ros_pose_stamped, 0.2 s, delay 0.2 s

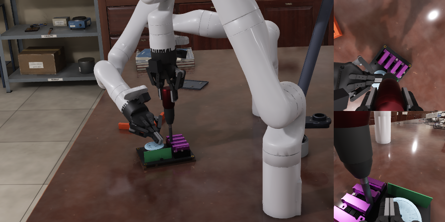R 411 15 825, -61 64 -47, 73 69 1, 0. L 368 12 968, -3 -3 -100, -84 54 1, 37. Camera 175 1571 1524, 12 -92 -36, -99 -10 -7
right_pose: {position: {x: 0.4114, y: 0.0145, z: 0.8247}, orientation: {x: -0.336, y: -0.788, z: -0.207, w: 0.473}}
right_gripper: {position: 0.0000}
left_pose: {position: {x: 0.3676, y: 0.0121, z: 0.9678}, orientation: {x: 0.478, y: -0.878, z: 0.005, w: 0.021}}
left_gripper: {position: 0.0373}

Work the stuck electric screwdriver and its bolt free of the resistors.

right_pose: {position: {x: 0.4116, y: 0.0121, z: 0.8024}, orientation: {x: -0.345, y: -0.794, z: -0.198, w: 0.460}}
left_pose: {position: {x: 0.3692, y: 0.0097, z: 0.9828}, orientation: {x: 0.479, y: -0.878, z: 0.010, w: 0.021}}
left_gripper: {position: 0.0278}
